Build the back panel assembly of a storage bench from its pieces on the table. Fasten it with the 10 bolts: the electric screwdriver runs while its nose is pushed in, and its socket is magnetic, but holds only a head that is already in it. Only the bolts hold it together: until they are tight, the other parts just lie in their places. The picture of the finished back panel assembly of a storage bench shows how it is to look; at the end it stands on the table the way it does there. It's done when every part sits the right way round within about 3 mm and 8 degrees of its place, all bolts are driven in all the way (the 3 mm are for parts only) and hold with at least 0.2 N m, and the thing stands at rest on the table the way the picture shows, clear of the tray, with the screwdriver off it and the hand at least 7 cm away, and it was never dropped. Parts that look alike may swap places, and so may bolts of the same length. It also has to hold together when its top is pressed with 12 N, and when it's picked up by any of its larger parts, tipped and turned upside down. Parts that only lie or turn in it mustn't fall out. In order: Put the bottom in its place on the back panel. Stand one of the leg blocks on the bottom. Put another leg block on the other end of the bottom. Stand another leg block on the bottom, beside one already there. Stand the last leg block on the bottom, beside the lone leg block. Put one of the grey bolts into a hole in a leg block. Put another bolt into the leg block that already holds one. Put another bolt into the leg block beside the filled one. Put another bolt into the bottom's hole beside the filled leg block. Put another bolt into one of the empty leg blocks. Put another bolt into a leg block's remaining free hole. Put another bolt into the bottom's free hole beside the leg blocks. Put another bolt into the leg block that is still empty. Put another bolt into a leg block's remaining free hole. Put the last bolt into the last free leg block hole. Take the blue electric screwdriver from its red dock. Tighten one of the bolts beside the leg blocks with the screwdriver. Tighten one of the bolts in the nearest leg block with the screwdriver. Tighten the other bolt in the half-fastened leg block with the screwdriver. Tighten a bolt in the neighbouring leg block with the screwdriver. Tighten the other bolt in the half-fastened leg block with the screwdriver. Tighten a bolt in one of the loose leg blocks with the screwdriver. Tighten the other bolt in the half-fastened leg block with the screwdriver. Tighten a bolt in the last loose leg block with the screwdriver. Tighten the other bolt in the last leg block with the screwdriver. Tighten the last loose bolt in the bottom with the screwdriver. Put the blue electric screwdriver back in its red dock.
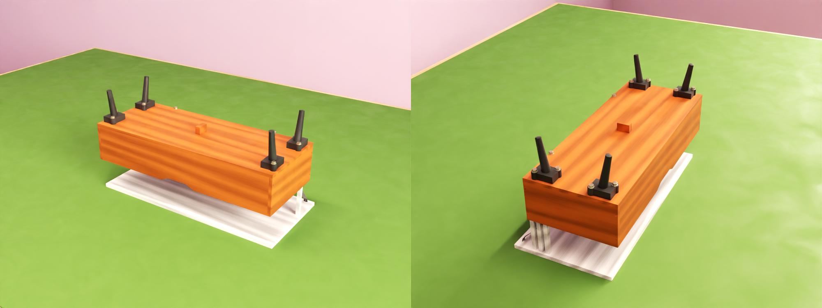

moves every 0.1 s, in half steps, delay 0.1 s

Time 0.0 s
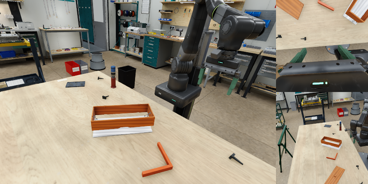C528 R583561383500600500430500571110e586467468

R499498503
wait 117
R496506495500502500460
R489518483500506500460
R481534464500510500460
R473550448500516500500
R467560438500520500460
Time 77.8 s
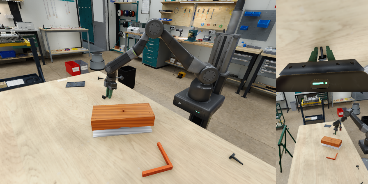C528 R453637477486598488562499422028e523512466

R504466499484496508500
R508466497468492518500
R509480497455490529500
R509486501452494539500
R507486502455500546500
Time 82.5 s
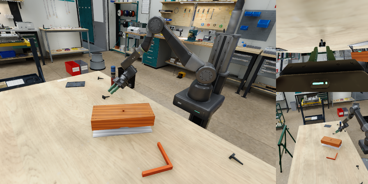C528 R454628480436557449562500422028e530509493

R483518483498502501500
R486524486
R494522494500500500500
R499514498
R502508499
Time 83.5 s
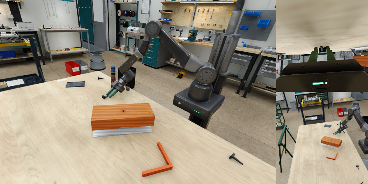C528 R451635477436557449562500422028e526515493

R502500499500500500472
hold
hold
hold
hold
hold
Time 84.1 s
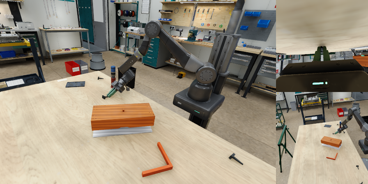C528 R451635477436557449562500422007e526515493

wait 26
R502498499
R507484495503494503500
R510464488506488506500
R518456474516472514500
R530466459525452523500
R535474451530440530500
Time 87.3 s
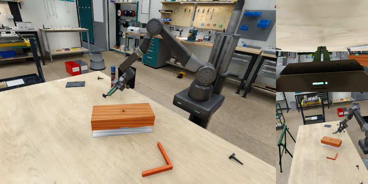C528 R454629473440557444573512433007e529509490

R539476450531438531500
R541474449527436533500
R539472450526436535500
R537472450524436536500
R538470452522436537500
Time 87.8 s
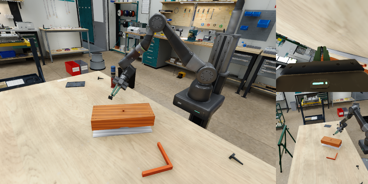C528 R464623461457558431587547485007e530505485

R539470454520436537500
R539468454518436538500
R539470456514436539500
R538470459512436538500
R538470459512436538500
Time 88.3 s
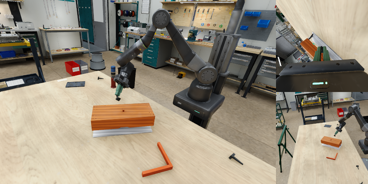C528 R474615448481560423556572542007e533499477

R538472459510434539500
R539472460507434538500
R539472460505434537500
R538470459503432537500
R538472459500432536500
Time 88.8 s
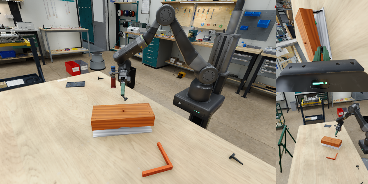C528 R484607437506564424493576564007e537495468

R539472460498432535500
R539472460497432533500
R540472462494430532500
R540474462492430531500
R538472463491430529500
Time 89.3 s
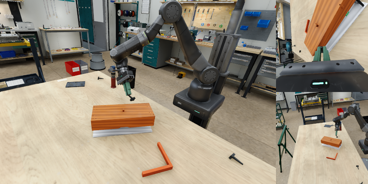C528 R494600426531569435433565537007e540491457

R538472463491430527500
R538472463490428525500
R538470463489428521500
R536470464486428520500
R535472466485426518500
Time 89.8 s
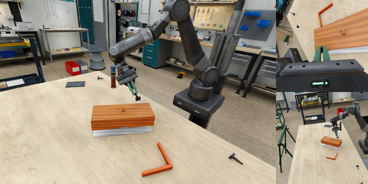C528 R503593416551575457414545477007e546489446

R535474466486426514500
R535478466486426509500
R536486466485426505500
R536492466485424501500
R536498466486424497500
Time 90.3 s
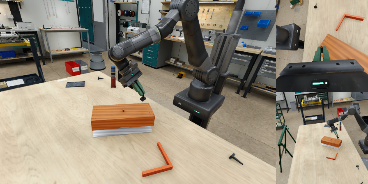C528 R514586405563577490453527416007e551489430

R536502466487426492500
R535506468489430487500
R530508470490434484500
R523510477493450488500
R517506483497468491500
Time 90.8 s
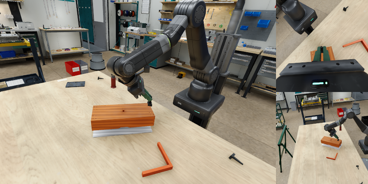C528 R521588397565572523513519403007e553494417

R510502492498482494500
hold
hold
hold
hold
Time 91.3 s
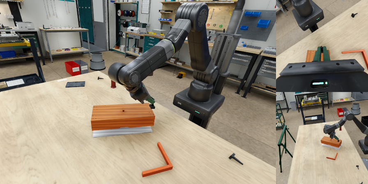C528 R524589395564570532530516406007e554496413

R502494499
R502480499e499482498
R503464501e497464499
R501452502e497452499
R501450502e497450499
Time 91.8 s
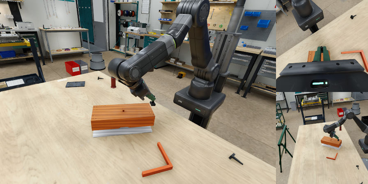C528 R524582394564570532529516406007e554489413

R503452501e497452499
R503462501e497460497
R502478499
hold
hold
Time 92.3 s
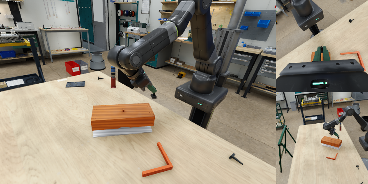C528 R524574394564570532529516406007e554481413

hold
R501498502
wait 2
R503500501
R503514503
R503532503498500501500
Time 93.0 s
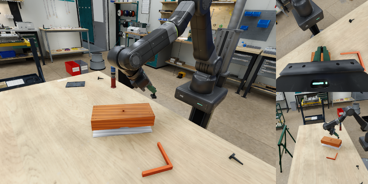C528 R524575394564570532529516406007e554482412

R501552502
R501564502
R501562502
R501554502
R503542501
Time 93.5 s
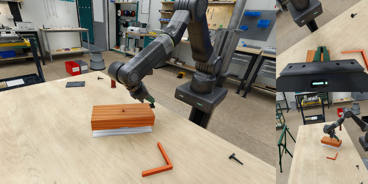C528 R523589395564570532529516406007e550488409

R503530501
R503518501
R503508501
R503504501
R503504501
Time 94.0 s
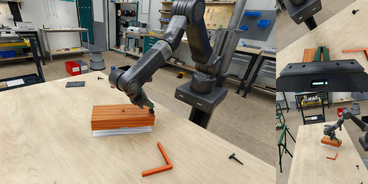C528 R524596395564570531529516406007e547492407

hold
R501500502
hold
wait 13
R503502501
R503506501
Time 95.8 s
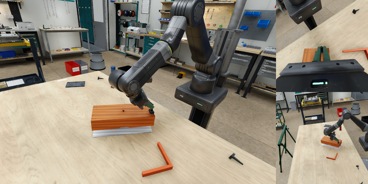C528 R524597395564570531529516406007e547492407

R503506501
R502504499
R502502499
R501504502
R501504502
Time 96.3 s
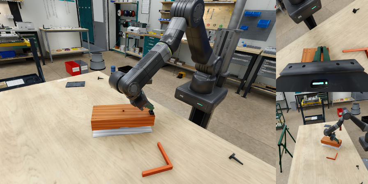C528 R524598395564570531529516406007e547493407

R503504501
hold
hold
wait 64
R501502502498500501521
hold
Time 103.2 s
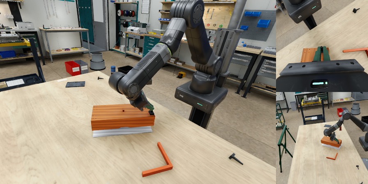C528 R524599395564570531529515406007e546493406

hold
hold
R503498501
hold
R499488498
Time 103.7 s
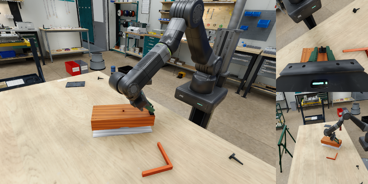C528 R524599395564570531529515406028e546493407

R494468494
R508460480497498503500
R545476458494496506500
R574496446490494508500
R586510443487492511500
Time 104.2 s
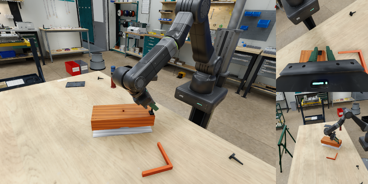C528 R529593388561573530531513406028e551489406

R587516445487492511500
R587516447487494511500
R585516446487494511500
R585514446487492511500
R587516445487492511500
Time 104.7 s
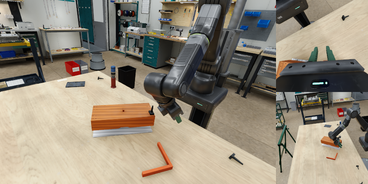C528 R553598373551582525537506407028e568481400

R590516444487494511500
R593516445489494510500
R591516446489492510500
R589516447488492513500
R588516445488492513500
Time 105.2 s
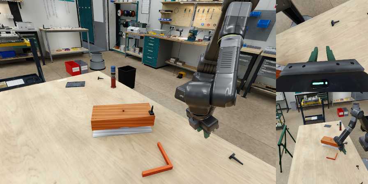C528 R578602357540590519543500410028e586478395

R588516445489492510500
R587516445489492510500
R585514448490490512500
R587512447490490512500
R588510445490492512500
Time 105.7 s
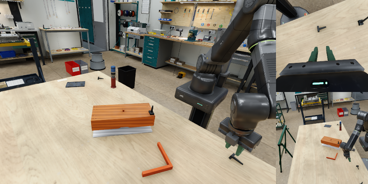C528 R602607342528595514551497414028e604478389

R585512446490492512500
R586514450490492512500
R588512449491490512500
R590510448491490512500
R589512447490492512500
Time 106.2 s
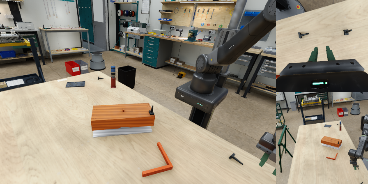C528 R626611327515599508559497419028e623483385

R587514445490492512500
R585514446491490512500
R577512453493492511500
R562510460493494509500
R543506472494494506500
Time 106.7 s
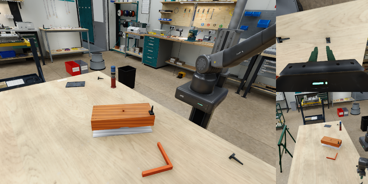C528 R649615312504600501565499424028e640493380

R525502482497496503500
R512500491
hold
hold
hold
hold
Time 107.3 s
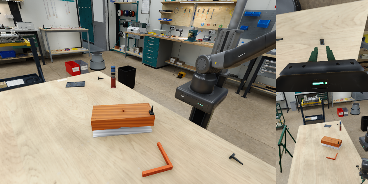C528 R654615309501600499567499426028e644497379

hold
hold
hold
R501500502
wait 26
R499502503
R499520503501498502500
R501538502501496502500
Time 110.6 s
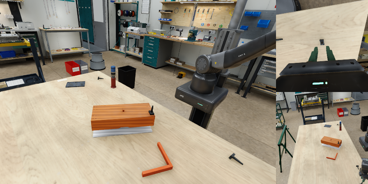C528 R654616309501600499567499426028e645498378

R503546501
R501542502
R501532504
R501520504
R501510504
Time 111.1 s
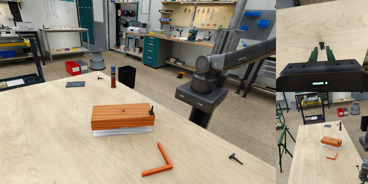C528 R654627309500600500568500427028e646504375

hold
hold
R498498501500500500472
hold
hold
hold
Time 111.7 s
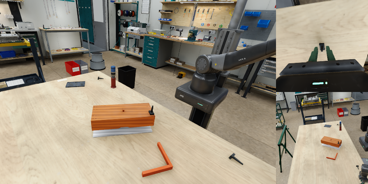C528 R654628309500600500568500427028e647505375

hold
hold
hold
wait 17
R497492503
R488472507498504501500
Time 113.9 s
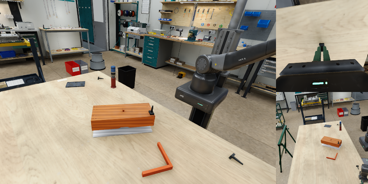C528 R654628309500600500568500427007e647505375

R469460513498510501500
R437464525500518500500
R412476534502526499500
R401480538500530500500
R399480539500530500500
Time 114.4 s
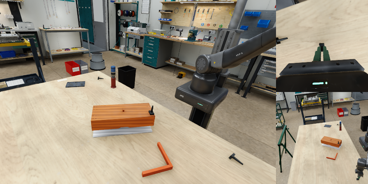C528 R636620315500600499553499415007e636493379

R399478539500530500500
R399480539501532502500
R398482541501532502500
R398482541501530502500
R397482539500530500500
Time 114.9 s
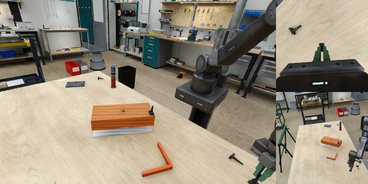C528 R611616324500600499529499404007e623486382

R397482539500532500500
R399480539501532502500
R399480539501530502500
R398480537501530502500
R398482537501530502500
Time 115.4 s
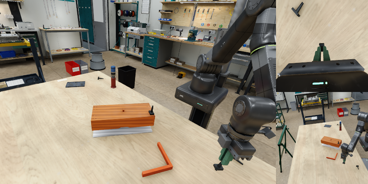C528 R583611334500600499500499400007e607480387

R398482537500530500500
R401480538498532501500
R401480538499532503500
R399482539501530502500
R398480537501530502500
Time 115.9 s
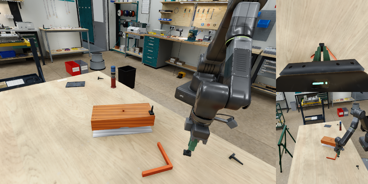C528 R555606344499600499470499404007e591477394

R401480538500530500500
R402480540500530500500
R400480542501532502500
R400478542501532502500
R402480542501530502500
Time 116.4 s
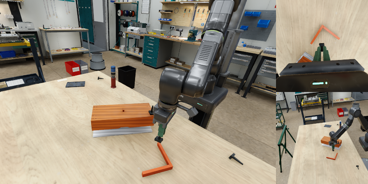C528 R527601354499600499444499417007e576477400

R400480540500530500500
R397480539498530501500
R397480539499530503500
R401480538501532502500
R401480538501532502500
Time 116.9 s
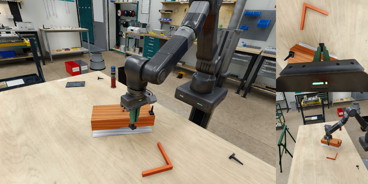C528 R499596365498600499422498437007e562480406

R399480539501530502500
R401480538500530500500
R400478536498530501500
R400478536499530503500
R405484537501530502500
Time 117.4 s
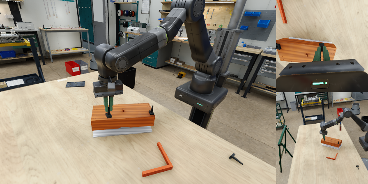C528 R471590375498600500407498462007e548488411

R418496532500526500500
R436510523498520501500
R468526512
R492534503501504502500
R504524501
